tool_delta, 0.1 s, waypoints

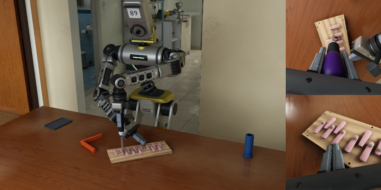R -15 799 1545, 72 57 -39, -48 0 -88, 2. L -120 648 1460, 0 100 0, 20 0 98, 34. Base. Camera 829, -1 33 94, 100 2 0

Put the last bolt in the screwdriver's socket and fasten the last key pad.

R496500503500498501502 L500500505499500500490 B499500500
